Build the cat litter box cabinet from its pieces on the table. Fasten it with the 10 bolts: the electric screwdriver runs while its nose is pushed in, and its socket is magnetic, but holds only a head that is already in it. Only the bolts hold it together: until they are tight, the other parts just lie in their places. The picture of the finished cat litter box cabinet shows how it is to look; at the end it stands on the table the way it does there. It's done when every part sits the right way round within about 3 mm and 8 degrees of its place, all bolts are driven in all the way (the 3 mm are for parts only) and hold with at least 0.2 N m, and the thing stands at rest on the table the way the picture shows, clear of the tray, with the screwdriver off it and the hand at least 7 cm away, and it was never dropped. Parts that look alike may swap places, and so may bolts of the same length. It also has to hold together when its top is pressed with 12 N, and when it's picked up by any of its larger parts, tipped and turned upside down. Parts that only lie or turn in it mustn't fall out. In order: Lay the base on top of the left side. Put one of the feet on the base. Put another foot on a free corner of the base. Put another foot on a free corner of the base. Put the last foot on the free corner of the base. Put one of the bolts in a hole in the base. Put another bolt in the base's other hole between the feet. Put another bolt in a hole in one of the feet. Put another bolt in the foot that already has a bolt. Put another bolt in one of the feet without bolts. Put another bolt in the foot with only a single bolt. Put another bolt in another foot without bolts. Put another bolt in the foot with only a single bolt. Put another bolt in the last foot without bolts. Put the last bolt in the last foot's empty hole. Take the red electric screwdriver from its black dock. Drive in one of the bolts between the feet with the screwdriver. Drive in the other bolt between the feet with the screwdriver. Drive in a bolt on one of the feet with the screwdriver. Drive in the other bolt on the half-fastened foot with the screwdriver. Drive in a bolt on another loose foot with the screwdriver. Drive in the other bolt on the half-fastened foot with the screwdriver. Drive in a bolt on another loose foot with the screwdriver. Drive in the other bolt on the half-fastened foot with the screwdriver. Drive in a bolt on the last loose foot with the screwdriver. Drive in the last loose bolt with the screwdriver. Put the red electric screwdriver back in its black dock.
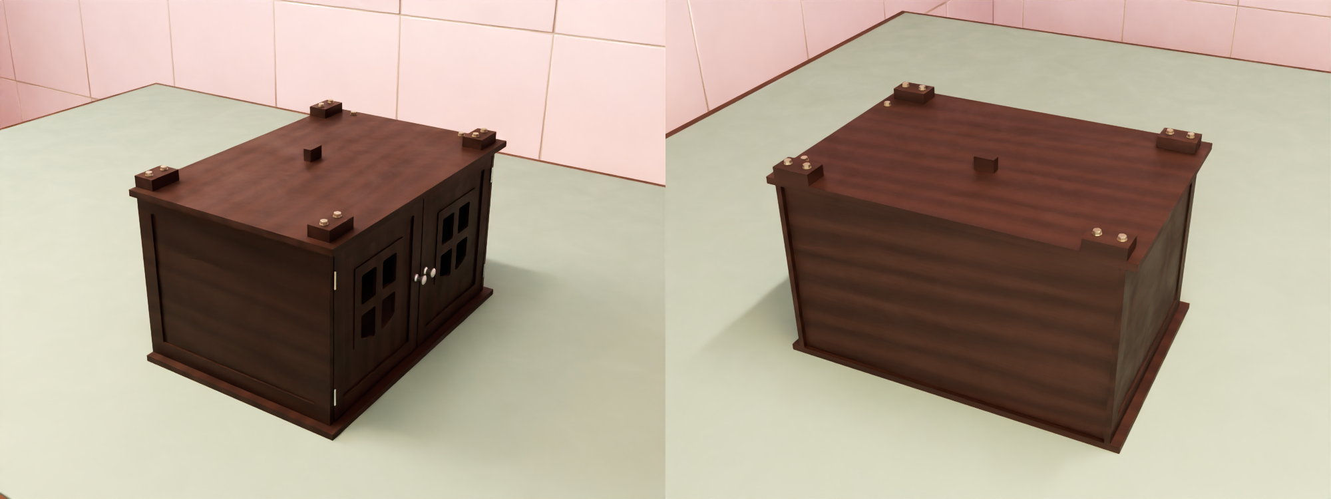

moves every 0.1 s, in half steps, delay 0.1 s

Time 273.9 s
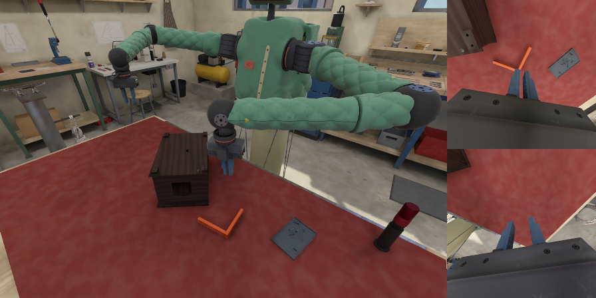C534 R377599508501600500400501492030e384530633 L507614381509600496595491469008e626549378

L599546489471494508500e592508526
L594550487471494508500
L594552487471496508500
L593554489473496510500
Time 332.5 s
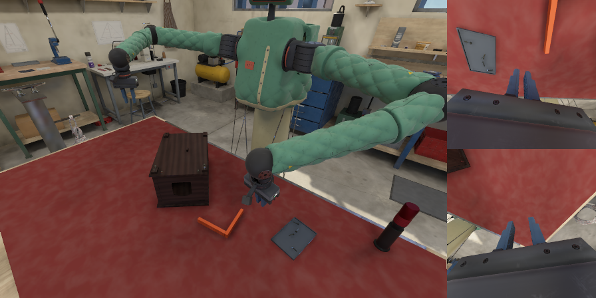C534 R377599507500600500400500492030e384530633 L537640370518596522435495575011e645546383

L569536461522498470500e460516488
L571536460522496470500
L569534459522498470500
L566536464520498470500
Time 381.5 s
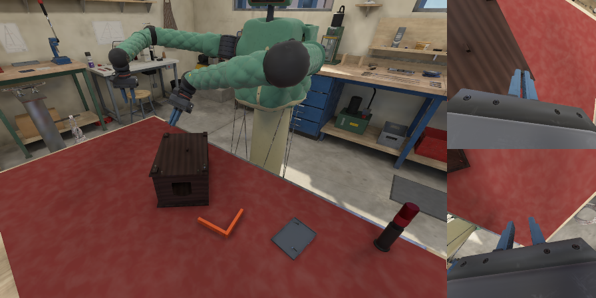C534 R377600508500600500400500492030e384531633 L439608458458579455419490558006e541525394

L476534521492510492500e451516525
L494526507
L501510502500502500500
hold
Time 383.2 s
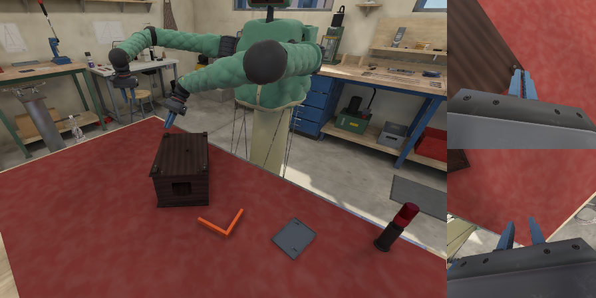C534 R377599508500600500400500492030e384531633 L433614463459579454425500566006e531526399

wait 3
L504500501
L504506499
L504508499
L504508499
L504506499
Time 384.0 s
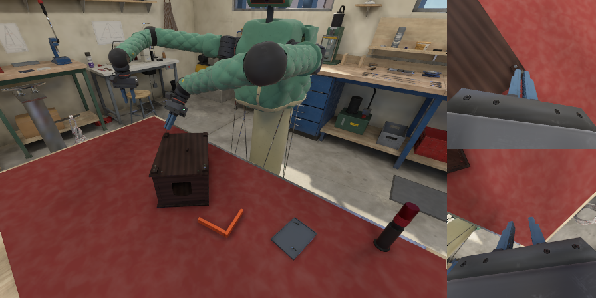C534 R377599508500600500400500492030e384531633 L433616463460579454425500566006e531527399

L502506500
L502504500
hold
L504500501
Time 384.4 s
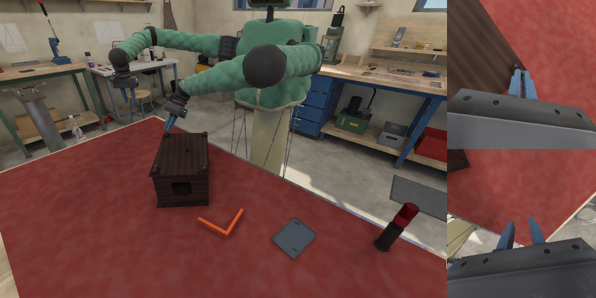C534 R377599508500600500400500492030e384531633 L433618463459579454425500566006e531529399

hold
hold
L504498501
hold
hold
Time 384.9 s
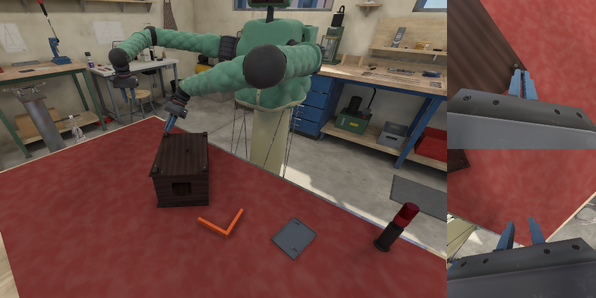C534 R377599508500600500400500492030e384531633 L433618463459579454425500566006e531529399

L501498502
L502500500
hold
hold
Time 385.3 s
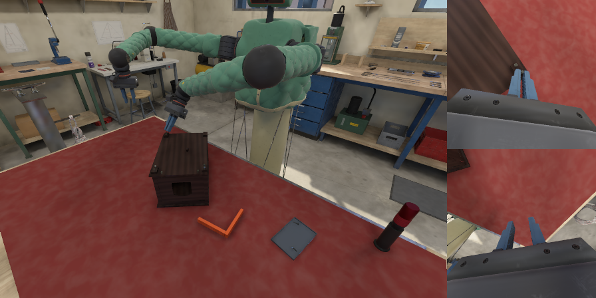C534 R377599508500600500400500492030e384531633 L433618463459579454425500566006e531529399

hold
hold
hold
hold
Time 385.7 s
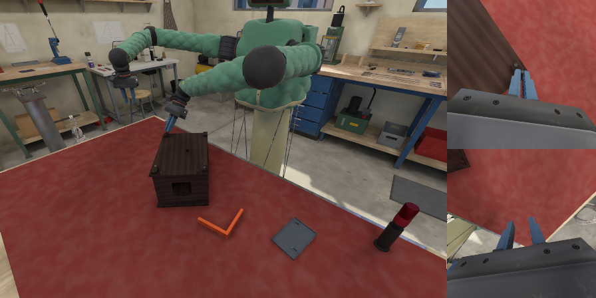C534 R377599508500600500400500492030e384531633 L433618463459579454425500566006e531529399

hold
hold
hold
hold
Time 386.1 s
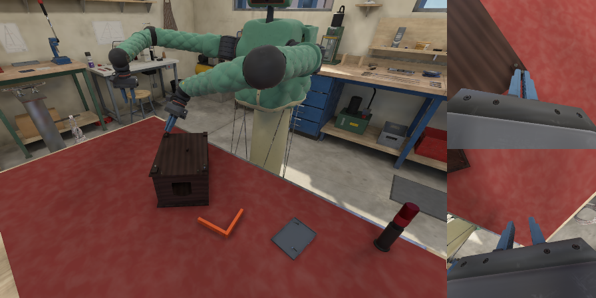C534 R377599508500600500400500492030e384531633 L433618463459579454425500566006e531529399

hold
hold
hold
hold
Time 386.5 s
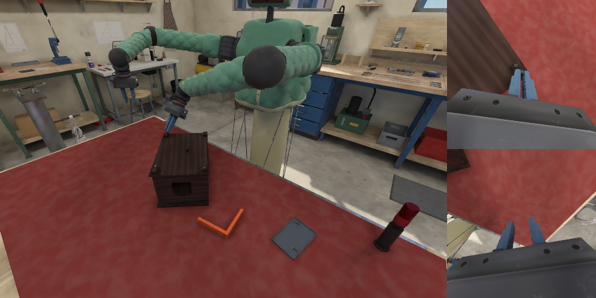C534 R377599508500600500400500492030e384531633 L433618463459579454425500566006e531529399

hold
hold
hold
hold
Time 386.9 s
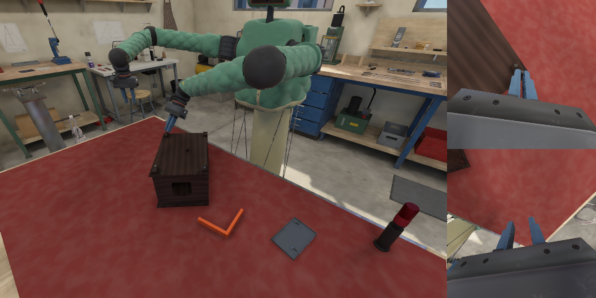C534 R377599508500600500400500492030e384531633 L433618463459579454425500566006e531529399

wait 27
L504498501
L504500501500500500514
L502500500500500500505
L502500500
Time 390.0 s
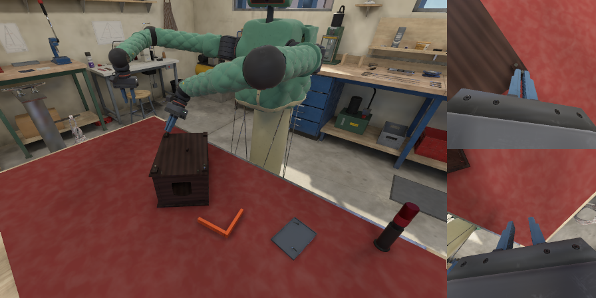C534 R377599508500600500400500492030e384531633 L433619463460579454425500566014e531530399

hold
hold
L504484501e495492505
L504468501
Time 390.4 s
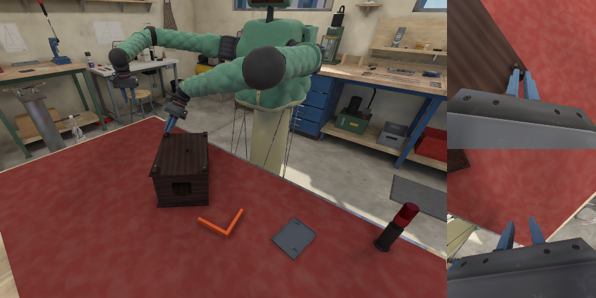C534 R377599508500600500400500492030e384531633 L433619463460579454425500566011e531530399

L517460488497504495500
L538464470495508488500
L559476450493512480500e548462479
L577490438490516473500
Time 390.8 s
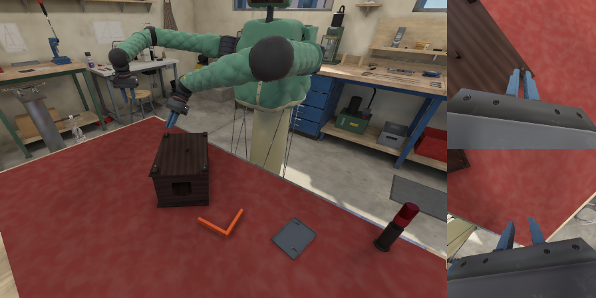C534 R377599508500600500400500492030e384531633 L438612459462580453427506569011e535524397

L584496432489520471500e566462475
L588498426491520469500
L583496429491520469500e567466479
L582498431491520469500
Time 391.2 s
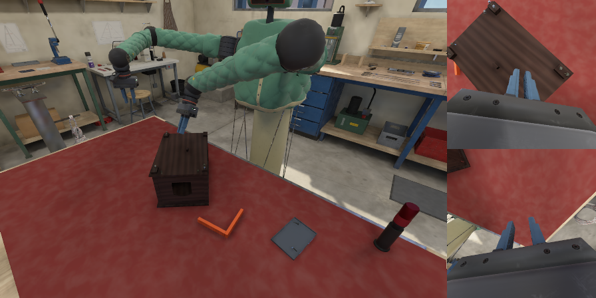C534 R377599507500600500400500492030e384532633 L454612444472583452441525577011e550515391

L585496430491520469500e568468483
L587498430493520468500
L587496430495520468500e569472488
L587498428495520468500
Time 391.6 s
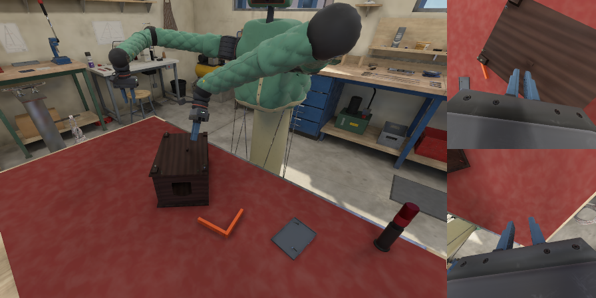C534 R377599508500600500400500492030e384531633 L471611429484585450461541582011e566507387

L587498428495520468500e570476492
L587502430495520468500
L585506428497520468500e576516483
L583512429497520468500e577536479
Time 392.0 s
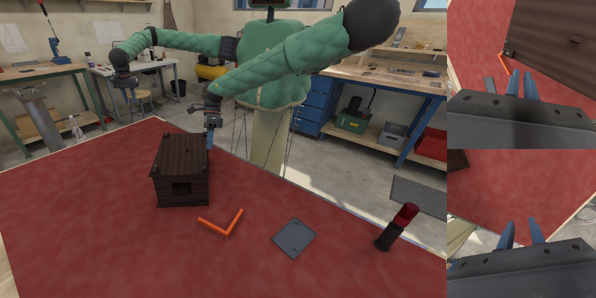C534 R377599508500600500400500492030e384532633 L488612414495586449484550585011e582502385

L583524429499520469500e577558477
L580532433499522469500e573566478
L577538434500522467500e569572479
L575544438499520469500e553564486
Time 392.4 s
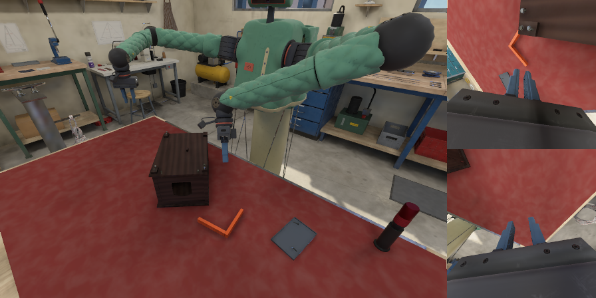C534 R377599507500600500400500492030e384532633 L504618399506585448509551585011e601512380

L572546439501520469500e552566490
L572546439502520467500e549558493
L573548437504520468500e548562497
L570546439504520468500
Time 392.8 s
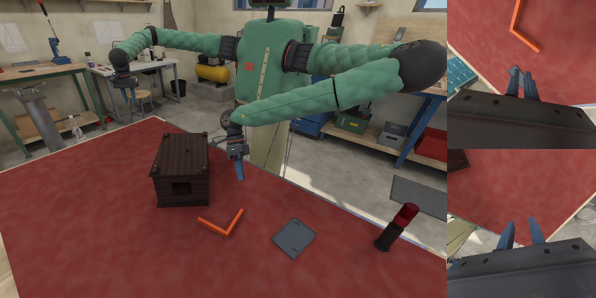C534 R377600508500600500400500492030e384531633 L519628386518583447533546583011e615524378

L572548439506520468500e539548499
L570548439505520470500e537548501
L573548437505518470500e540556504
Re495502485 L572546439506518468500
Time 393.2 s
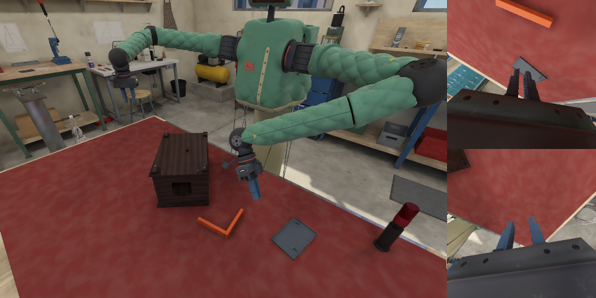C534 R377599507500600500400500492030e384531633 L533638373529579447554532578011e626534378

L572546439508518467500e522532503
Re496490483 L566542438509520469500e524540504
L567552444509518469500e522550503
L560542447508516473500
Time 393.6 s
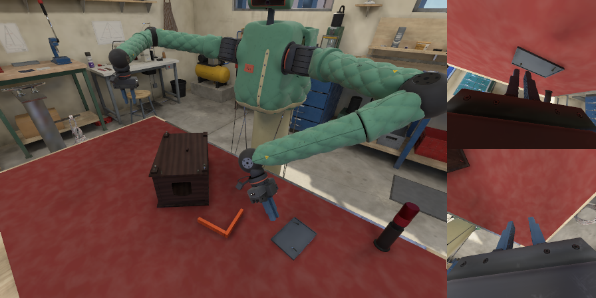C534 R377600508500600500400500492030e384533633 L547649359540575447570513571011e633542380

L547546460507512479500e496530499
Re494492484 L529540472503506486500e498540500
L515530487
L507510496
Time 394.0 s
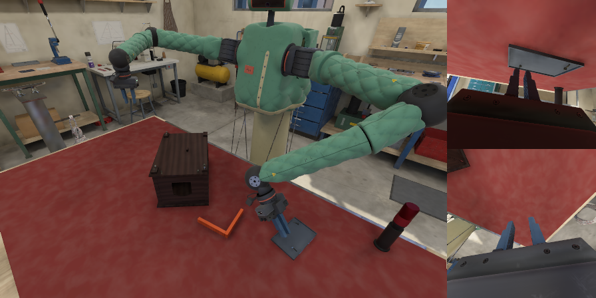C534 R377599507500600500400500492030e385533633 L555658351546571447575500566011e636549380

L502504500500502500500
hold
hold
hold
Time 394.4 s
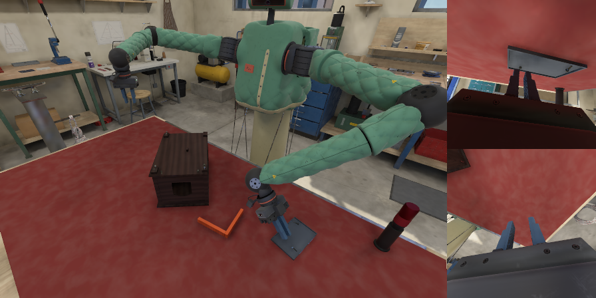C534 R377599507500600500400500492030e384532633 L555659351546571446576500565011e636550380

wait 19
L507500498
L516506485
L522512477500502500500
L525514473e517526506
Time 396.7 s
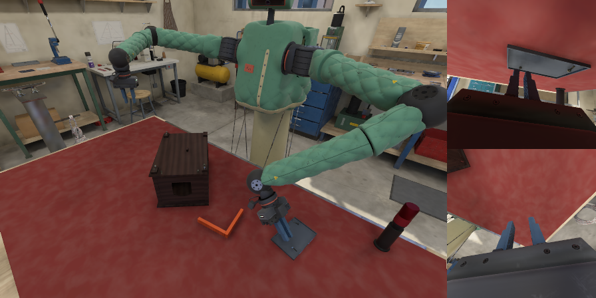C534 R377599507500600500400500492030e384532633 L557660349546571446576500565011e637550380

Re495498485 L522514477498502501500
L521516482
L511512490500502500500
L503504497
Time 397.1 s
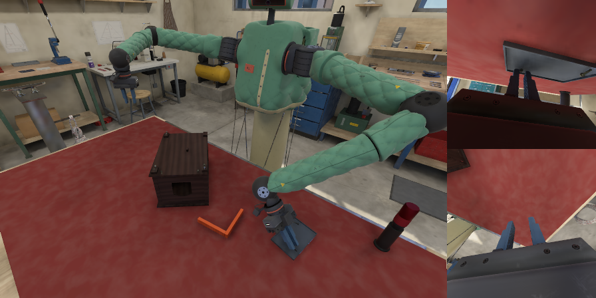C534 R377599507500600500400500492030e384532633 L561664344545571445577501564011e642554382

L502504500
hold
L502500500500500502489
hold
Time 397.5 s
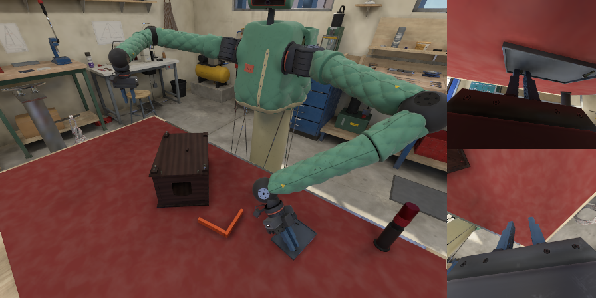C534 R377599507500600500400500492030e384531633 L561665344545571445577500564011e642555382

L502500500500500500500
hold
hold
hold
hold
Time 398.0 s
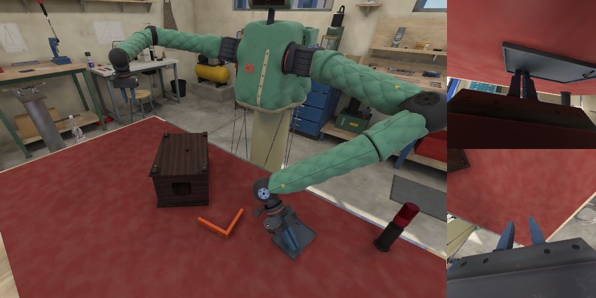C534 R377599507500600500400500492030e384531633 L561665344545570445577500564006e642555382

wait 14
L497486505502502500500
L492462515506502499500
L477444536517506498500
L459440558526510496500
L445440573532512495500e465476490
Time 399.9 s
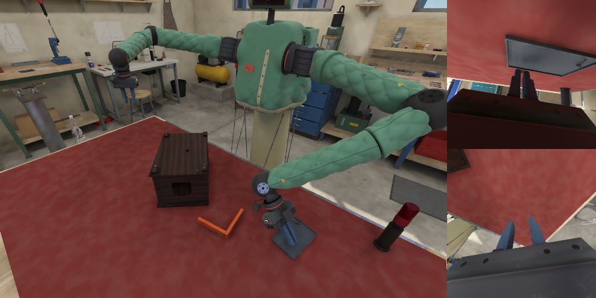C534 R377599507500600500400500492030e384532633 L559659347544573448578496562006e643552382

Re495500485 L444444579534512494500
L444446579536514496500e458478488
L444450579536514496500
L443442575535514498500
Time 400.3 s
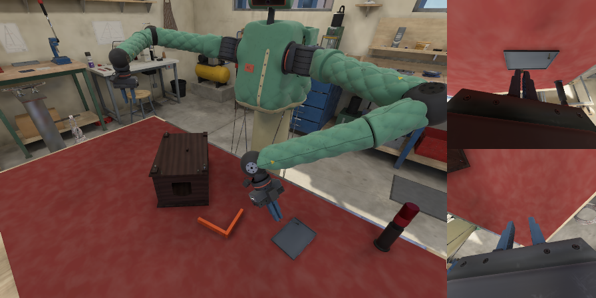C534 R377600508500600500400500492030e384532633 L548648364543582463584480551006e639548381

L444448581535516498500
L443446583535516500500e451484490
Re495502485 L443448583535516500500
L443448583535516500500e447490489
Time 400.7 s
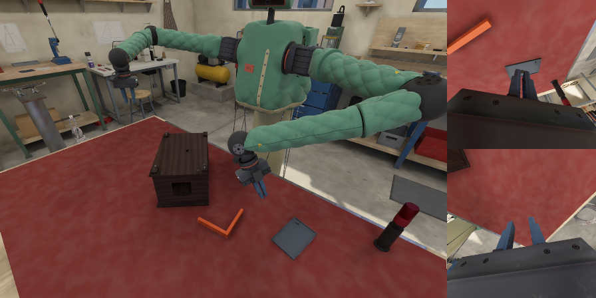C534 R377599507500600500400500492030e385532633 L536637380541589479588468535006e632543379

L441444583536516503500
L443458583536516505500
L440458580535516506500e440500492
Re495504485 L439462582534516506500
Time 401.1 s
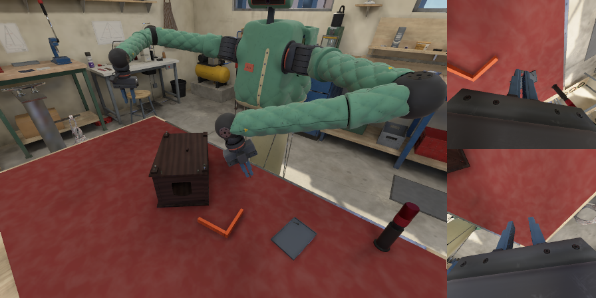C534 R377600508500600500400500492030e384531633 L524626397539592496591462515006e623541378

L438466586534518506500e432504494
Re497510487 L440476586534518506500
L436468585535516508500
L436474585535516510500
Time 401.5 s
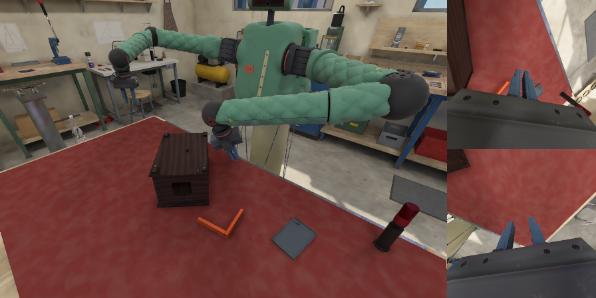C534 R377600508500600500400500492030e385532633 L511620415536592514593464494006e611541377

L440480586534516512500
L438478586534516512500e432528500
L438478586532514512500
L434476587532516514500
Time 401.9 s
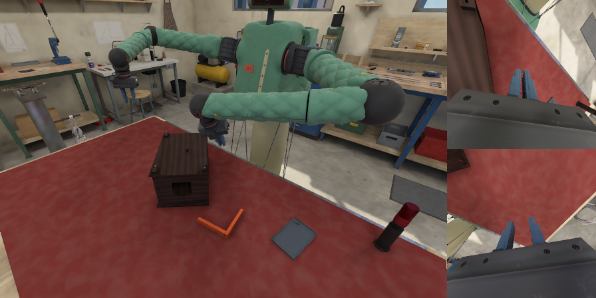C534 R377599507500600500400500492030e384531633 L498615433532589532594475476006e599546376

L435480589533516516500e428540507
Re495506485 L441482583531514516500
L446488578529512515500e436542509
Re495508486 L459504560522508511500
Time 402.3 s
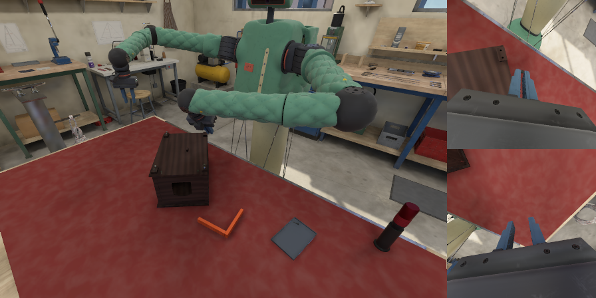C534 R377599507500600500400500492030e384531633 L484611451529583548592491461006e586552378

L475518537513504507500e465536510
L492520517505502503500
L502520507
hold
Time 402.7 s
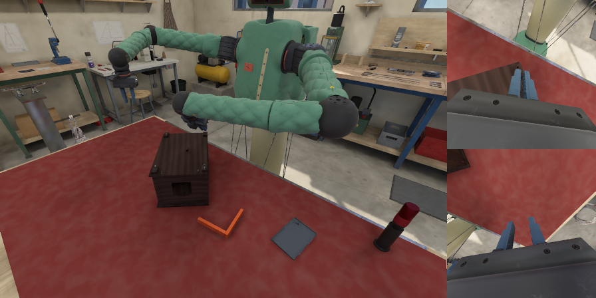C534 R377599507500600500400500492030e384530633 L478614460527579556590500456006e579559379

hold
hold
hold
hold
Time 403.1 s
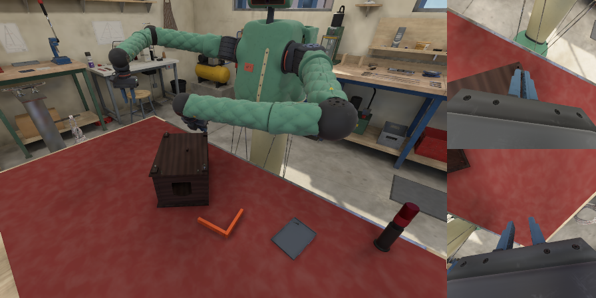C534 R377599508500600500400500492030e384531633 L478614461527579555590500457006e579559380

hold
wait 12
L504502499
L504508499
L504510499
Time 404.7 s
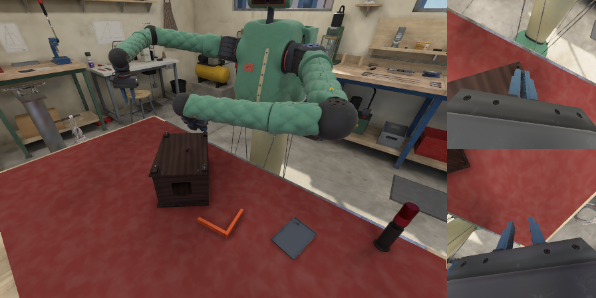C534 R377599508500600500400500492030e384531633 L478615460527579555590500457006e579559379

L504510499
L504508501
L502504500
L502502500
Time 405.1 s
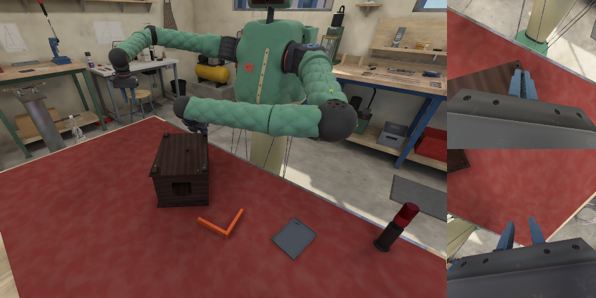C534 R377599507500600500400500492030e384531633 L478617460527579555590500457006e579561380

L504502501
L503500503
hold
L502498500
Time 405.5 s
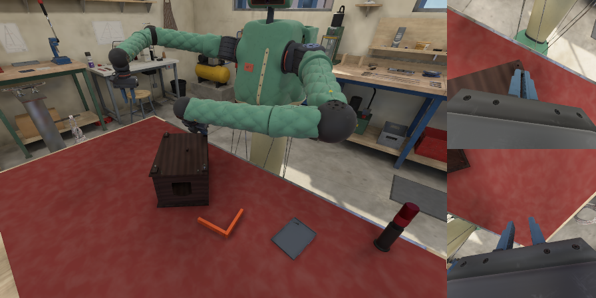C534 R377599508500600500400500492030e384531633 L478618460527579555590500457006e579561380

hold
L502498499
L502498499
L504500501
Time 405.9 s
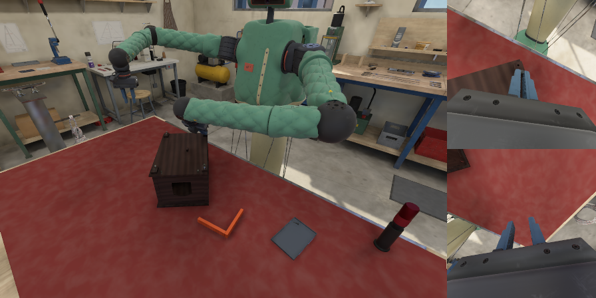C534 R377599508500600500400500492030e384531633 L478618460527579555590500457006e579561380

hold
L502500500
hold
hold
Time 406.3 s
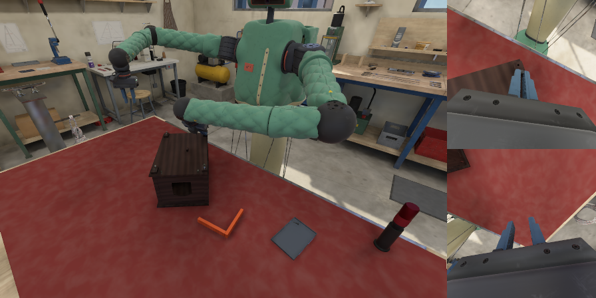C534 R377599508500600500400500492030e384531633 L478619460527579555590500457006e579562380

hold
hold
hold
hold
L504498501
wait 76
L502500500500500500514
L502500500500500500505
hold
L504498501
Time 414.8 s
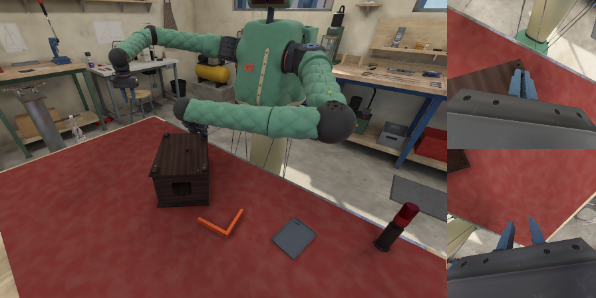C534 R377599508500600500400500492030e384531633 L478619460527579555590500457009e579562380

hold
hold
L502496500
L502488500
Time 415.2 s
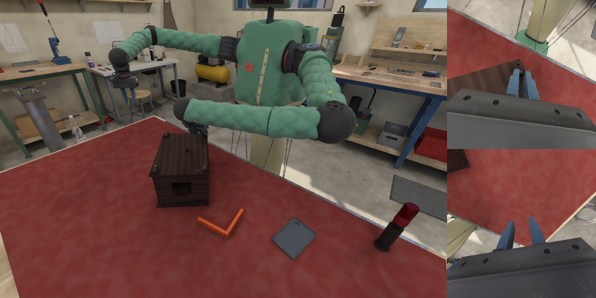C534 R377599508500600500400500492030e384531633 L478619460527579555590500457011e579562380

L502478500
L504472499e494488501
L504470499
L502474499
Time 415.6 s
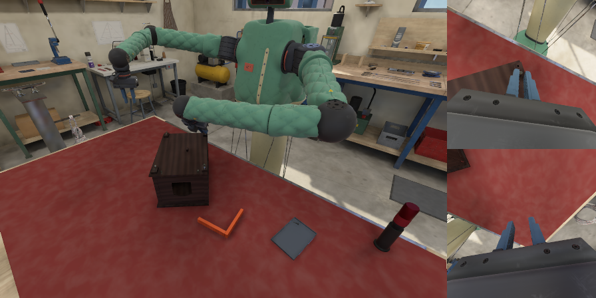C534 R377599508500600500400500492030e384530633 L478616460527579555590500457011e579560380

L502480500
L502486500
hold
hold
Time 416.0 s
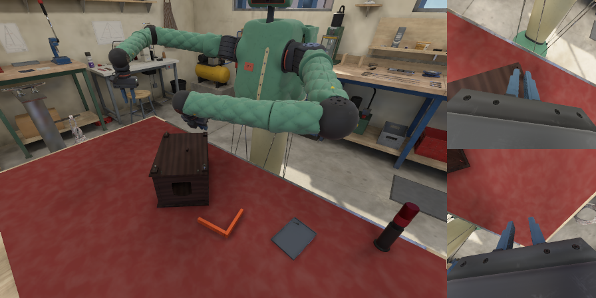C534 R377599508500600500400500492030e384530633 L478612460527579555590500457011e579558379

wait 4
R502498500
Le491496502
hold
Re494482482 L504498501e491490502
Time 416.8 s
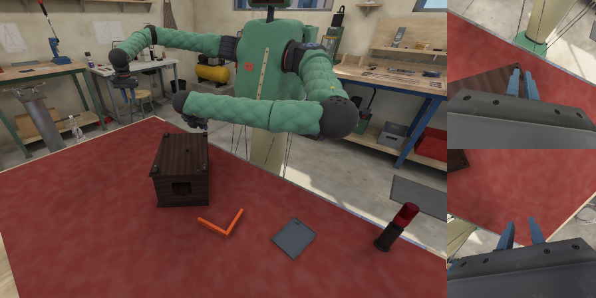C534 R377600508500600500400500492030e384530633 L478612460527579555590500457011e579558379

Re494478482 Le491490504
Re493470480 Le491484504
R504500501e493472480 Le490488506
Re493472480 L502500500e490486506
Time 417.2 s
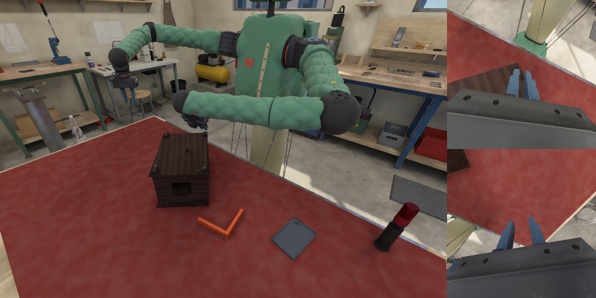C534 R377599507500600500400500492030e384525632 L478612460527579555590500457011e579554380

Re493470480 Le490484506
Re493468478 Le490484506
Re493466478 Le490482506
Re493466478 Le488482505
